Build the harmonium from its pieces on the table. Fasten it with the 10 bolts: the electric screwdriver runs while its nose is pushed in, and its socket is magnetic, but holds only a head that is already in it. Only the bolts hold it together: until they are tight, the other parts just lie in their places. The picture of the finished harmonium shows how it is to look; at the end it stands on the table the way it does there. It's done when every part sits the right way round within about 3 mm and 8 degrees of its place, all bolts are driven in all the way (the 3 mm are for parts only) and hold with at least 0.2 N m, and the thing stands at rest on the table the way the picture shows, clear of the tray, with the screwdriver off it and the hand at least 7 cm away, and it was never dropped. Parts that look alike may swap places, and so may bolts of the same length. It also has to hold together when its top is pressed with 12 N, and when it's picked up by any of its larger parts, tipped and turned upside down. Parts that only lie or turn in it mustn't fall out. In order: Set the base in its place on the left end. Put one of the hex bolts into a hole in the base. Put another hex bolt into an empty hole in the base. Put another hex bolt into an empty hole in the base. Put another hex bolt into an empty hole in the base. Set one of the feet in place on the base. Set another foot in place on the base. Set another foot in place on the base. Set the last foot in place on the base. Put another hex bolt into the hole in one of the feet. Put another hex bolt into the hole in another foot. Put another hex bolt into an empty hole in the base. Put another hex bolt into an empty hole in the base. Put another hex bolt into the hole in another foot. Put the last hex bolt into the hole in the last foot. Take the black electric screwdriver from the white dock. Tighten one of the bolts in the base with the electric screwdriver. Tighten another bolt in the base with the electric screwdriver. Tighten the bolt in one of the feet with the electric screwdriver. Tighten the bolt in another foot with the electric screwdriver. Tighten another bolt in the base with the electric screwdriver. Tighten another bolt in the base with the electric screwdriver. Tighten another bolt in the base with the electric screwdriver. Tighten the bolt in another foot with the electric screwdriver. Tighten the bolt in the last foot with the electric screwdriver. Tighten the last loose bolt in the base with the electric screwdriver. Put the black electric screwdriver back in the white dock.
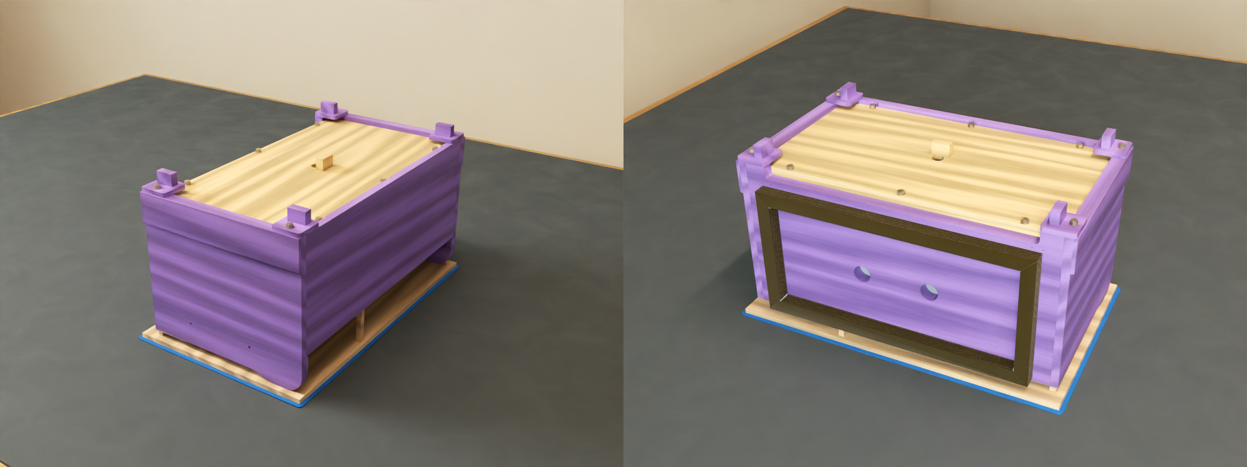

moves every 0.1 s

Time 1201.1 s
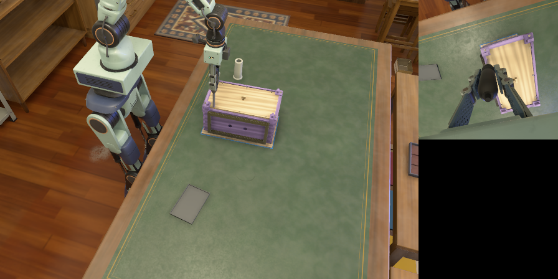C550 R502736519498600501527499596030e439609535

R500504500
hold
R500504500
hold
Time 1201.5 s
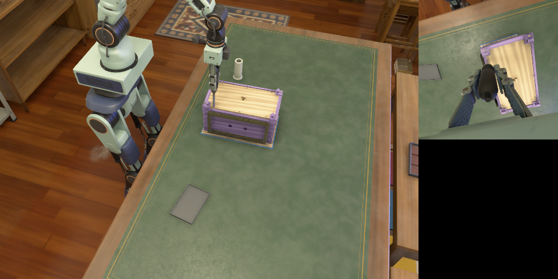C550 R502736520498600501526499596030e439609535

hold
R500504500
hold
hold
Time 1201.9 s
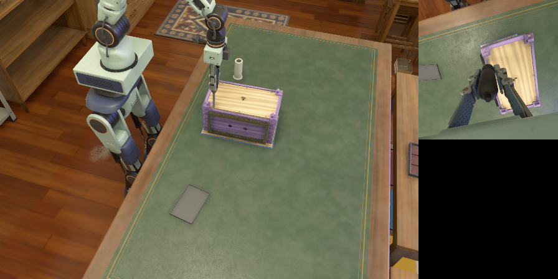C550 R502736519498600501527499596030e439610535

hold
hold
hold
hold
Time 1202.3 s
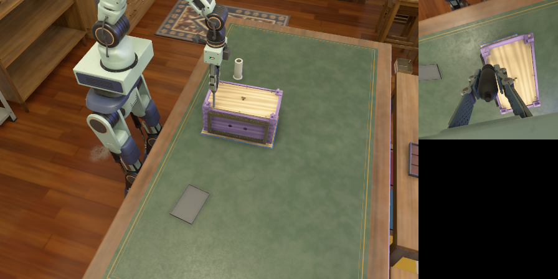C550 R502736519498600501527499596030e439610535

hold
hold
hold
hold
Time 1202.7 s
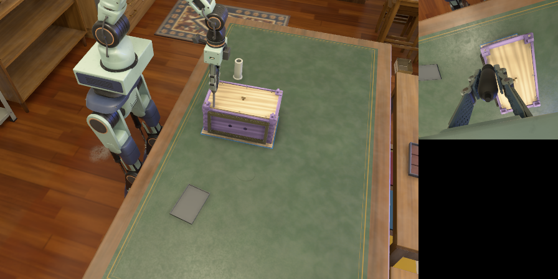C550 R502736519498600501527499596030e439610535

hold
hold
hold
hold
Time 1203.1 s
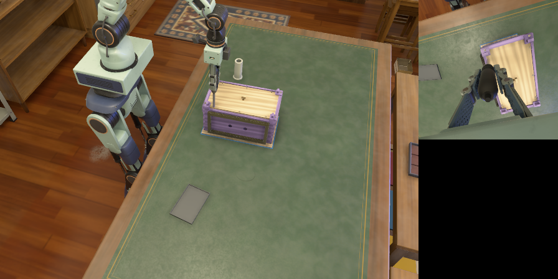C550 R502736519498600501527499596030e439610535

hold
hold
hold
hold
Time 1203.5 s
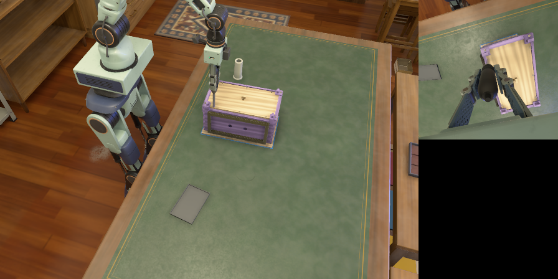C550 R502736519498600501527499596030e439610535

hold
hold
hold
hold
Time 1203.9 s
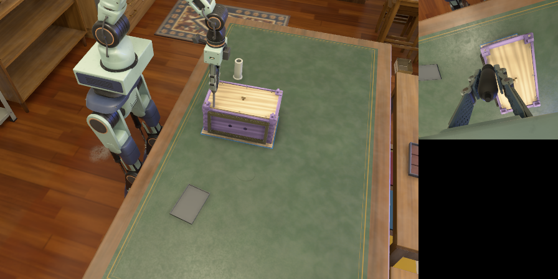C550 R502736519498600501527499596030e439610535

hold
hold
hold
hold
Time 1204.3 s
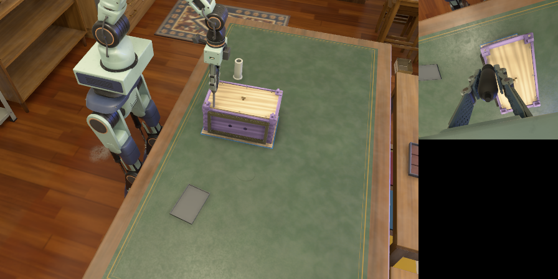C550 R502736519498600501527499596030e439610535

hold
hold
hold
hold
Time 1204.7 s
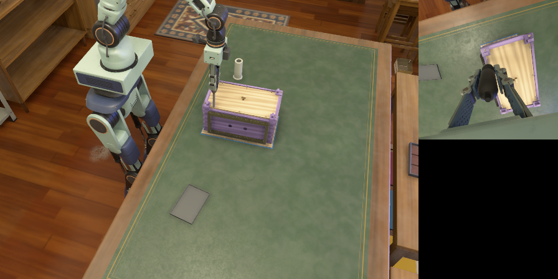C550 R502736519498600501527499596030e439610535

hold
hold
hold
hold
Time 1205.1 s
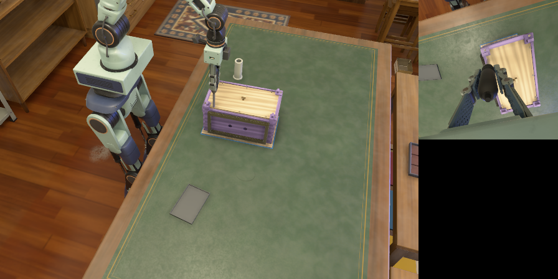C550 R502736519498600501527499596030e439610535

hold
hold
hold
hold
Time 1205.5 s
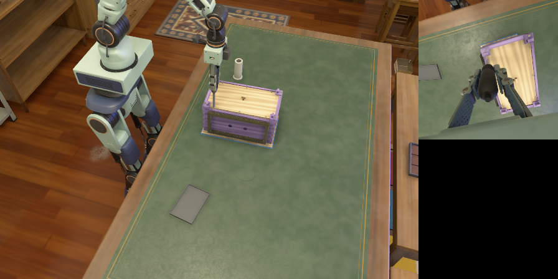C550 R502736519498600501527499596030e439610535

hold
hold
hold
hold
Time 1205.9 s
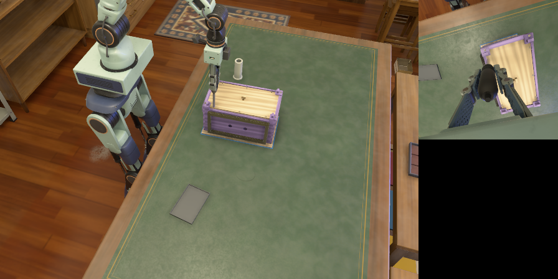C550 R502736519498600501527499596030e439610535

hold
hold
hold
hold
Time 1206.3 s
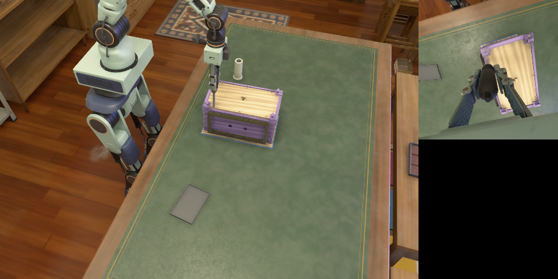C550 R502736519498600501527499596030e439610535

hold
hold
hold
hold
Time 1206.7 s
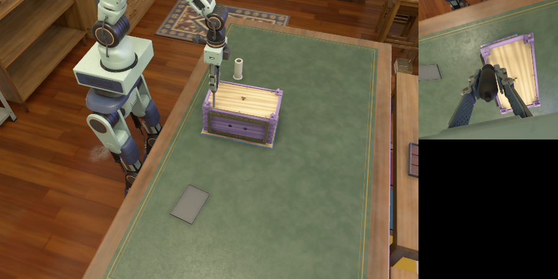C550 R502736519498600501527499596030e439610535

hold
hold
hold
hold
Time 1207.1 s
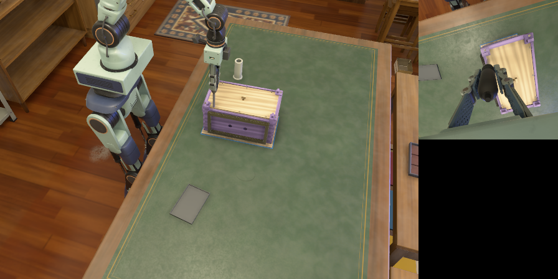C550 R502736519498600501527499596030e439610535

R500502500
R500499500
R499494500
R498489500
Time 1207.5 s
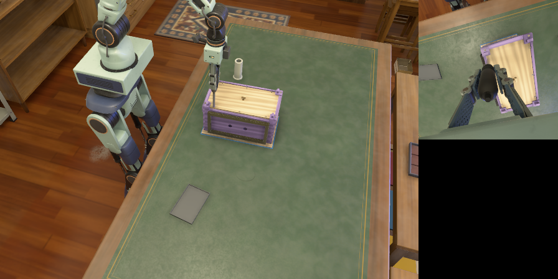C550 R502735519498600501527499596030e438609535

R495482501
R492481502
R488486503
R487491504
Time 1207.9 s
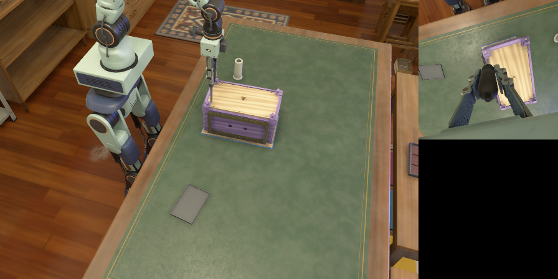C550 R499728520498600501527499596030e431607537

R487497505
R489501504
R494503502
R498503501
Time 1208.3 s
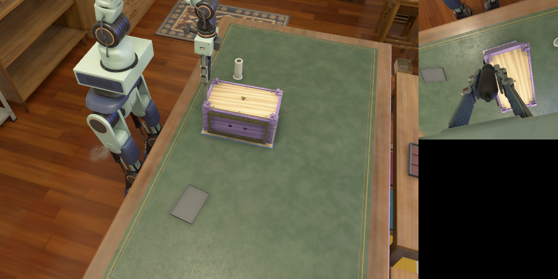C550 R494728522498600501527499596030e427606538

hold
hold
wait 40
R499500500
R498501499
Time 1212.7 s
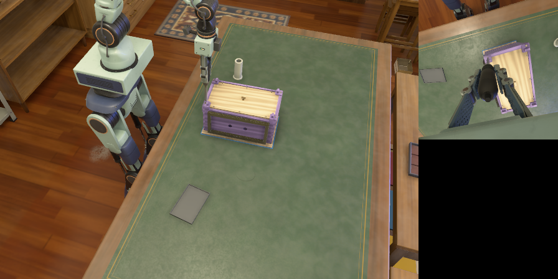C550 R493728522498600501527499596030e428606538

R498502499
R499503500
R499503501
R499502500
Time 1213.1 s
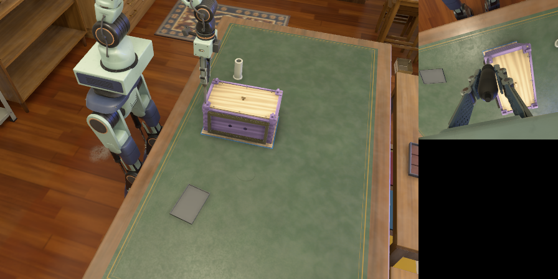C550 R493730522498600501527499596030e428606538

R500502500
R500502499
R500501499
R500501500
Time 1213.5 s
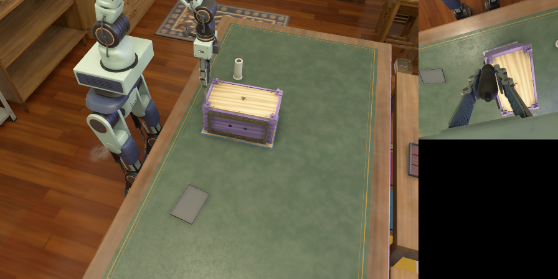C550 R493731522498600501527499596030e429606538

R499501500
R498502500
R497502500
R497502501
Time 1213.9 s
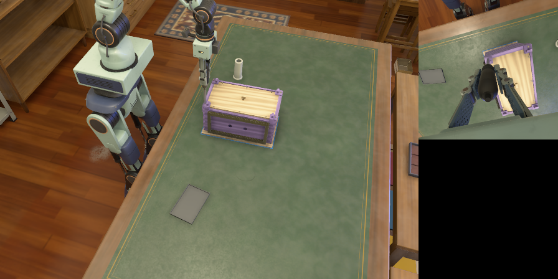C550 R492731522498600502527499596030e428606538

hold
hold
hold
R500503500
R500504499
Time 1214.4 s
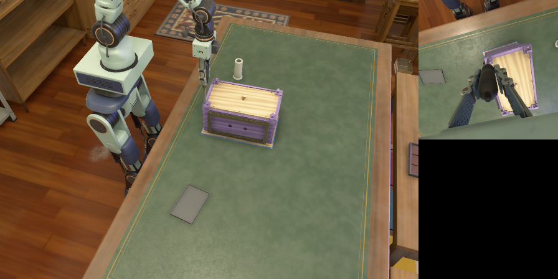C550 R492731522499600502527499596030e428606538

R500505499
R499506500
R499506500
R499506500
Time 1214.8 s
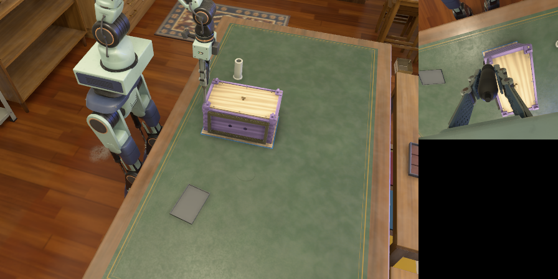C550 R492732522498600502527499596030e429606538

hold
hold
R499506500
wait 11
R499507499
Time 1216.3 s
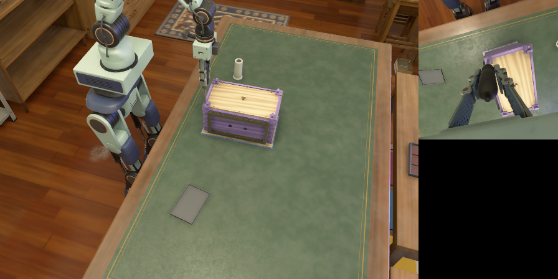C550 R492732522498600501527499596030e429606537

hold
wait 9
R499508499
hold
hold
